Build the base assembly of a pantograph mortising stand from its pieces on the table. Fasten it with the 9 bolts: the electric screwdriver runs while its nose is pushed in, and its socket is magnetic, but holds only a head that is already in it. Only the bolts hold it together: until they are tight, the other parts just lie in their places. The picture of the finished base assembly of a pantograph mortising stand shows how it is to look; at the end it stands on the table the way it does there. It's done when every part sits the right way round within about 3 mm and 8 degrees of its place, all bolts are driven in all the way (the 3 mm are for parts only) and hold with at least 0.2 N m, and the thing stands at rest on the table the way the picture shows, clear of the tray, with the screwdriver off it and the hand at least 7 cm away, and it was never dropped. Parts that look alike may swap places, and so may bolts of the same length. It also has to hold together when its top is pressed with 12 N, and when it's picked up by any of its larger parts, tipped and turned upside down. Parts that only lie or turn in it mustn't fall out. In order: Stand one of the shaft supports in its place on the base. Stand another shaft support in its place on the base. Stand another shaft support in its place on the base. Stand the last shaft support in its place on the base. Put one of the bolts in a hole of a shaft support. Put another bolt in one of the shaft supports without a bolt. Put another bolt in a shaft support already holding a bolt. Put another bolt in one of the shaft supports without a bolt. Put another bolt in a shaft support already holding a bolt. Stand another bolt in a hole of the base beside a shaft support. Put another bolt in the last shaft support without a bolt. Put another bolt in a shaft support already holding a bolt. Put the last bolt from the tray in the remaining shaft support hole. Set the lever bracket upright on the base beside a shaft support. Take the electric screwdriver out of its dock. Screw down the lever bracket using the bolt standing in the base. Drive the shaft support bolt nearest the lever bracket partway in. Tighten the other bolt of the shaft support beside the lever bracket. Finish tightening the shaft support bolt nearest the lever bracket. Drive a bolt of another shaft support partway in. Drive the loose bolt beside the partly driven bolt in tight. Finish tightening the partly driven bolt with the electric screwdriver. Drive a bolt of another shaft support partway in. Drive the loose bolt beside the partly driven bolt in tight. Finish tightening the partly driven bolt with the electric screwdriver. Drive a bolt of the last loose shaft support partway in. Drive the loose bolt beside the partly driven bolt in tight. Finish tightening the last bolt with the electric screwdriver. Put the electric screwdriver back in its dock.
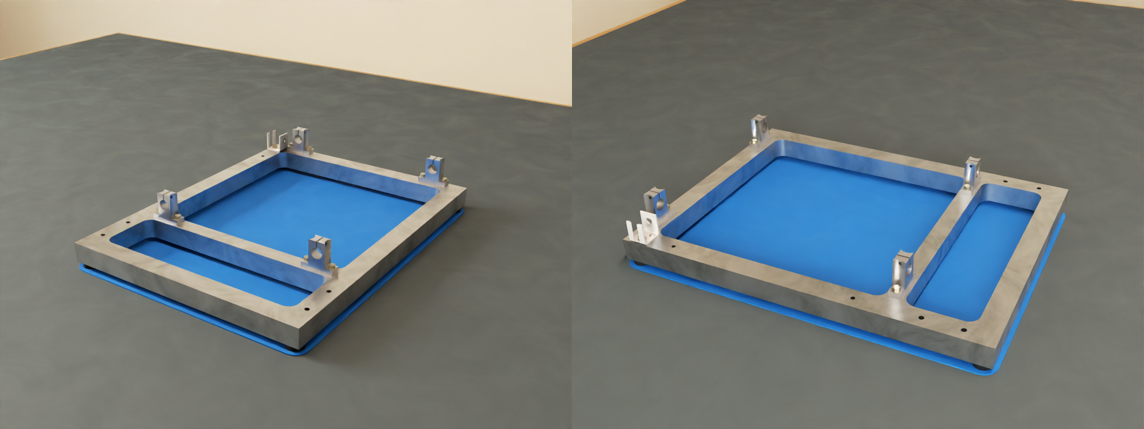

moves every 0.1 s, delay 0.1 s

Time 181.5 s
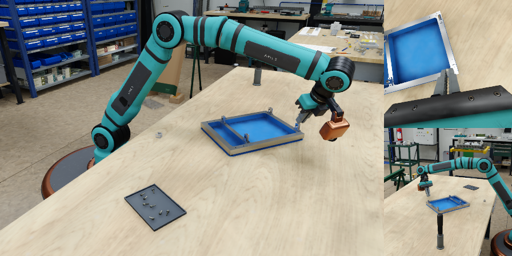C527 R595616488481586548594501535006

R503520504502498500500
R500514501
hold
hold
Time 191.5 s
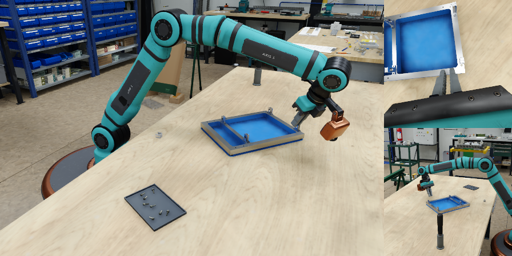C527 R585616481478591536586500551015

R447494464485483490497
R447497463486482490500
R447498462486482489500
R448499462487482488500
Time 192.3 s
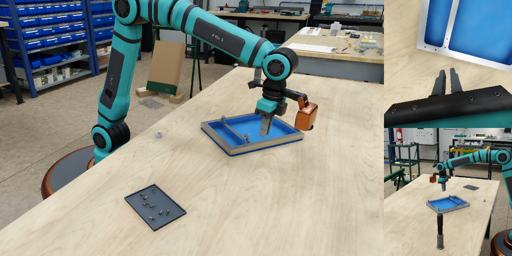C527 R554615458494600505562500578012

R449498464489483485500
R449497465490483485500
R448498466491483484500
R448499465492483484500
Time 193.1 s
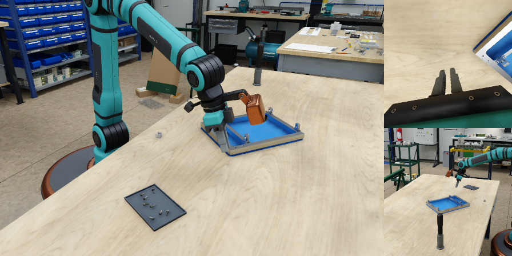C527 R521615435530595492528500596012

R449504464496483483500
R449503464497483483500
R448502463498483483500
R448502463499483483500
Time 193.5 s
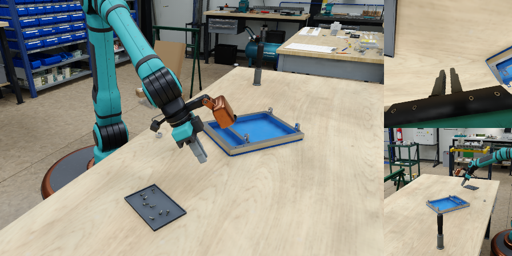C527 R502617421551586497507499600012

R448503463500483483500
R448503463500483483500
R448502464501484483500
R450501466502484484500
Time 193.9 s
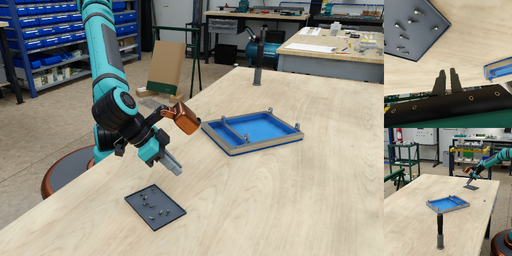C527 R485618409567574508488500599012

R454501469503485485500
R461502474503487487500
R469502479502490490500
R479500485502492493500
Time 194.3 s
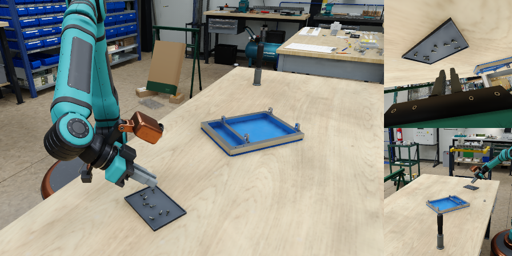C527 R472619400575562521473500596012

R486499490
R493499496501497498500
hold
hold
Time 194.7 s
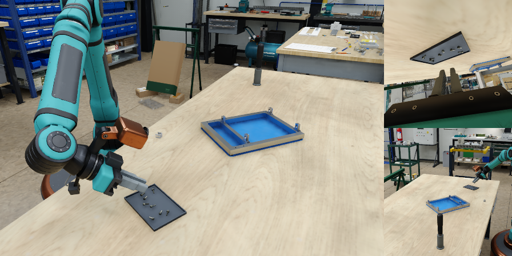C527 R468619397577559525469500595012

hold
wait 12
R500501500500499500500
R500505499500497500500
R500510499
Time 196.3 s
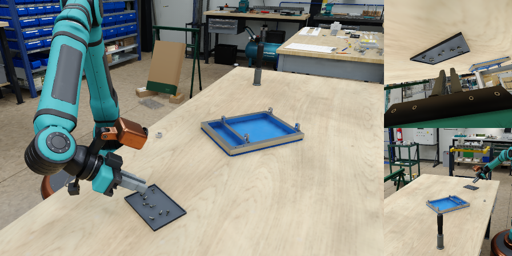C527 R468620397576559526468500595012

R499515500
R499519501
R499522501
R499520501
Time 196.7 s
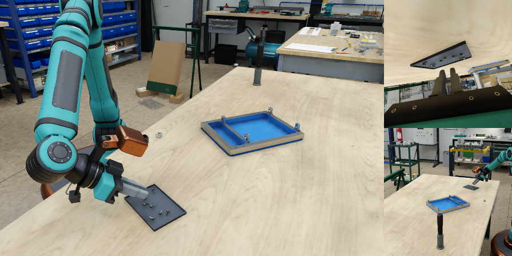C527 R468625397576559527466500594012

R499515501
R499509501
R499506501
hold
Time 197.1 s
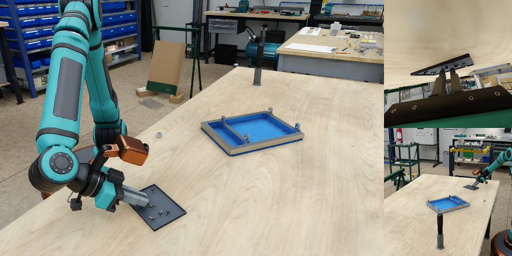C527 R468630397576559527466500594012

hold
R500500501
hold
hold
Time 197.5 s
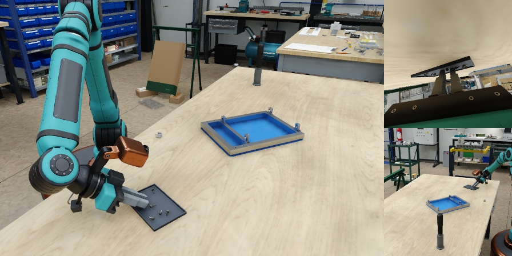C527 R468631397576559527466500594012

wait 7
R499498501500500500488
hold
hold
hold
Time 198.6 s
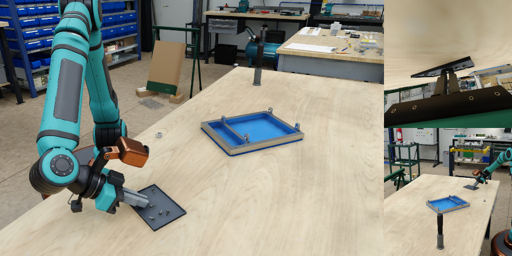C527 R468631397576559527466499594006

R500497501
R500493502
R501487503499499500500
R504480508499498502500
R510475515498495504500
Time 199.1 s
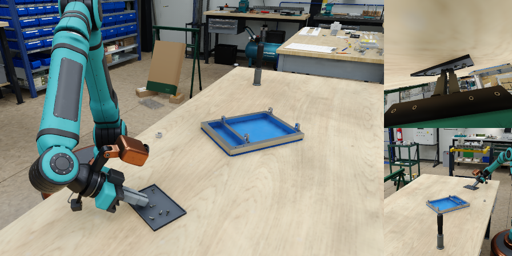C527 R468630397576559528466499594006

R520474527497491507500
R529475538496488509500
R536479547494485511500
R539481552493483512500
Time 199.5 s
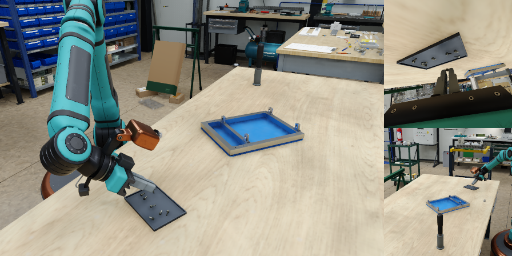C527 R475621406568566533457500590006

R541484554492482513500
R541486555492482512500
R541488554491482512500
R540490554490482511500
